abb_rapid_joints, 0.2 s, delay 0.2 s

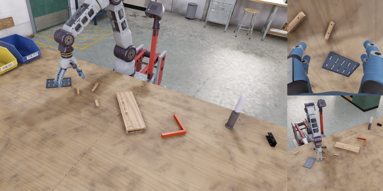R joints 13 14 110 1 56 7, 783 -106 79, 0 1 -100, 94 -34 0, 126, tips 18 -75 146, 18 74 147, -18 74 146, -18 -74 146. Torso joints 186. Base. Camera 1561 660 764, -75 -29 -59, -42 90 9
MoveAbsJ [13.1,14.2,110.0,0.6,56.0,6.8], vmax, fine, tool0;
g_MoveTo 126.1;
Set_thumb [18.4,-74.5,146.1];
Set_index [18.4,74.3,146.7];
Set_middle [-18.4,74.3,146.4];
Set_ring [-18.4,-73.8,146.5];
Set_torso [185.9];
Set_base [0.0,0.0,0.0];

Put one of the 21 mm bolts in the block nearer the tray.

MoveAbsJ [22.9,16.6,106.9,-0.1,56.5,21.3], vmax, fine, tool0;
Set_thumb [18.4,-73.8,146.7];
Set_index [18.4,73.7,146.8];
Set_middle [-18.4,73.6,146.5];
Set_ring [-18.4,-73.5,146.7];
